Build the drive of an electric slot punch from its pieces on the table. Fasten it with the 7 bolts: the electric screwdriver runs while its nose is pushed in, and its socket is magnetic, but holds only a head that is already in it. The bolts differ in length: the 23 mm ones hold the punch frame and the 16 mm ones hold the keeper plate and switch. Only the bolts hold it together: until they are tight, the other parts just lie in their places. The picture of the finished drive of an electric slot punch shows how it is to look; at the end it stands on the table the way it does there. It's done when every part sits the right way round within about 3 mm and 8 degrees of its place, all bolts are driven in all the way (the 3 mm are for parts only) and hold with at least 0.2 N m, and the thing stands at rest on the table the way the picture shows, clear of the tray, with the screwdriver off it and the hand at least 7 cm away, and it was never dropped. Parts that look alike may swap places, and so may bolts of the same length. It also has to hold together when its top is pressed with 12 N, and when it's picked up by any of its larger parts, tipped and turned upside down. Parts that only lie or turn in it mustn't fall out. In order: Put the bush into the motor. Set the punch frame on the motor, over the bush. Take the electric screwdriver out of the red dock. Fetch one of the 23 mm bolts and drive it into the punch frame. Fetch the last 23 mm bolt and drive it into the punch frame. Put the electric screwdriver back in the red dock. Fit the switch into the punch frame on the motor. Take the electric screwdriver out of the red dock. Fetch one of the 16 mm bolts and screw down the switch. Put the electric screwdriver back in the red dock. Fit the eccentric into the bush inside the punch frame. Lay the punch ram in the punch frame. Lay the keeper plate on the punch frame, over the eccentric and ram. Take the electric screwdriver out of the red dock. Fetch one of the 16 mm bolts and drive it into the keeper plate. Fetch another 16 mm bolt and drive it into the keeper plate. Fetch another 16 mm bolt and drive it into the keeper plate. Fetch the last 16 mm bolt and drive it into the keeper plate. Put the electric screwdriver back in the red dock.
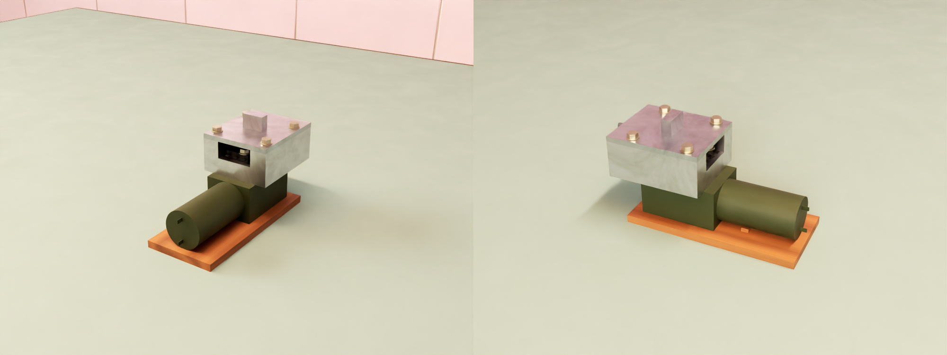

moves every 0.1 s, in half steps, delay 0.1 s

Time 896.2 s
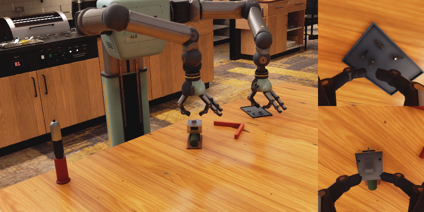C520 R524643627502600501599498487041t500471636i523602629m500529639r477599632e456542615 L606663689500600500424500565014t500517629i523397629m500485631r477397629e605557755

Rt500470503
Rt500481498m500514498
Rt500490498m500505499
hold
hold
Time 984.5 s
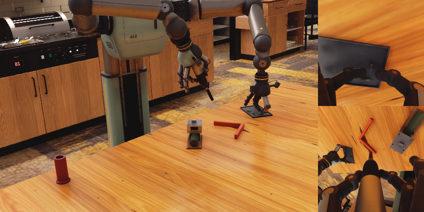C520 R531604627537586536416547474025t500478644i523577645m500520646r477577645e428527610 L604666683500600500528500404014t500516629i523400632m500485631r477398629e605552745

L498514501
L497508504
Lt500501501e499512498
Li500498498
L499504503i500497498
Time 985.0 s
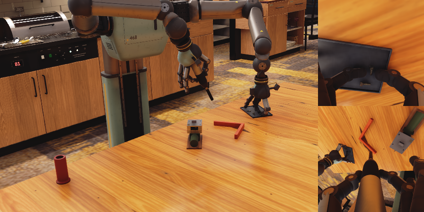C520 R531604627537586536416547474025t500478644i523577645m500520646r477577645e428528610 L604668683500600499528499404013t500516628i523400631m500485631r477398629e605556746

Li500497497m500501500
Lt500497502i500498498m500504500
Lm500505500
Lt500496501m500505500
Lt500497501m500505500
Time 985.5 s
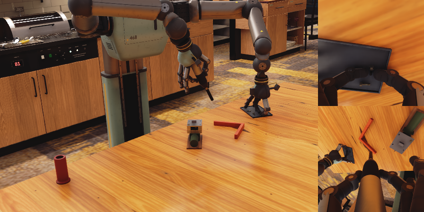C520 R531604627537586536416547474025t500478644i523577645m500520646r477577645e428528610 L604668683500600499528499404006t500513628i523397629m500489631r477398629e605556746

Lt500497501m500505500
Lt500497501m500505500
Lt500497501
Lt500500499i500501501m500502499
Lt500499498i500506505m500504497r500502502
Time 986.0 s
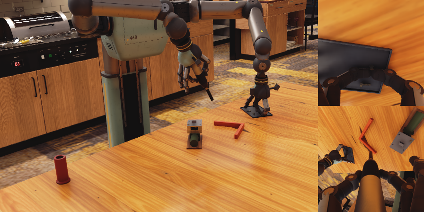C520 R531604627537586536416547474025t500478644i523577645m500520646r477577645e428528610 L604668683500600499528499404000t500509629i523397629m500493631r477398629e605556746

L498500501r500504504
L498496501t500498499i500506505m500505498r500506505
L498488501i500506505r500506505
L498480501i500506505r500506505
L498478501t500497499i500506505r500506505
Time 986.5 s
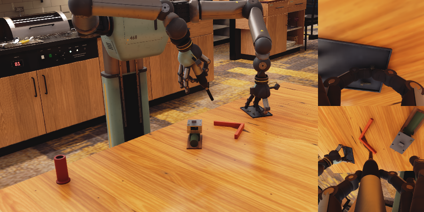C520 R531604627537586536416547474025t500478644i523577645m500520646r477577645e428528610 L604667683500600500528500404000t500510628i523404634m500495630r477403634e605556746

L498482501i500507505m500503498r500507505
L498490501i500504503r500507504
Lr500506504
Lr500506503
Li500499500r500505503
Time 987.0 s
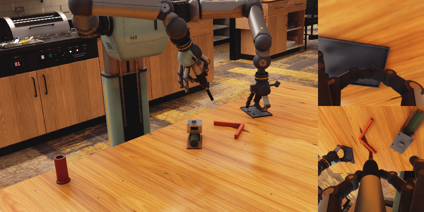C520 R531604627537586536416547474025t500478644i523577645m500520646r477577645e428528610 L604664683500600499528499404000t500510628i523409639m500494630r477413640e605555747

hold
Lr500502501
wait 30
L496492502
L496486502500498500500
L493474499499490503500
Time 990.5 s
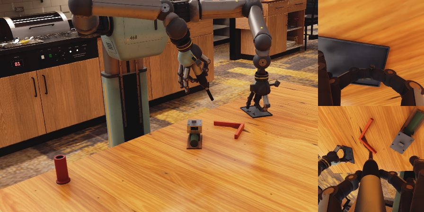C520 R531604627537586536416547474025t500478644i523577645m500520646r477577645e428528610 L604664683500600499528499404000t500510628i523410639m500494630r477418643e605555747

L488464494495480507500
L480466485492460515500
L470474479490440525500
L463482474487426533500
L457486472490418538500
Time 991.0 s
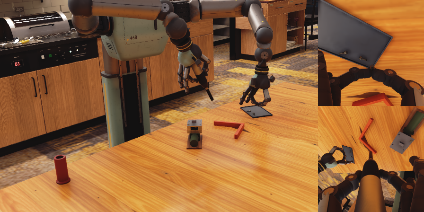C520 R531604627537586536416547474025t500478644i523577645m500520646r477577645e428528610 L599656679487599490562500421000t500510628i523410639m500494630r477418643e606554753

L457488472495416545500e499514525
L457490472498416550500
L457490472504420554500
L457490472507424556500
L457488470512426561500
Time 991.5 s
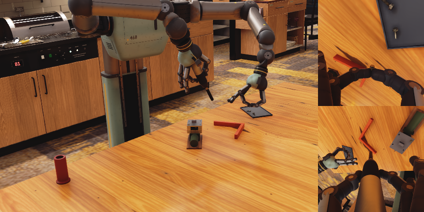C520 R531604627537586536416547474025t500478644i523577645m500520646r477577645e428528610 L587653670461586468592537487000t500510628i523410639m500494630r477418643e605559761

L455488471516428565500
L453490472520434568500
L452492470522438569500
L452492470527442574500e496528495
L452492470529448577500
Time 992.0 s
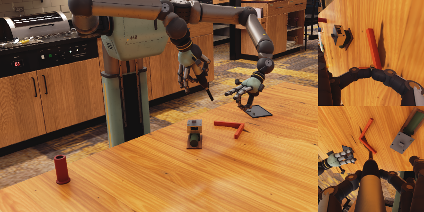C520 R531604627537586536416547474025t500478644i523577645m500520646r477577645e428528610 L574650661439562450541578546000t500509628i523410639m500494630r477418643e604566765

L453492472531456578500
L453494472535460581500
L454492469537466582500
L450494466538472584500
L451492468539478581500e482568477
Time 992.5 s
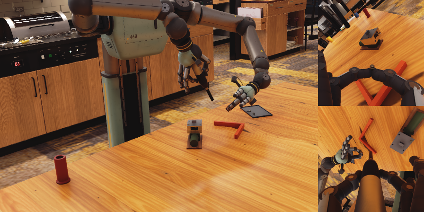C520 R531604627537586536416547474025t500478644i523577645m500520646r477577645e428527610 L562648652426528439462557573000t500509628i523410639m500494630r477418643e601578763

L451492468538484579500
L453490467531490565500
L452494465524494549500
L453492467511498528500
L457492470505498511500
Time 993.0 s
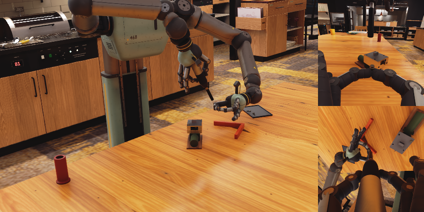C520 R531604627537586536416547474025t500478644i523577645m500520646r477577645e428528610 L549645642424501435435502576000t500509628i523410639m500494630r477418643e595595758

L466492476
L479496484
L489496492
L495498498
hold
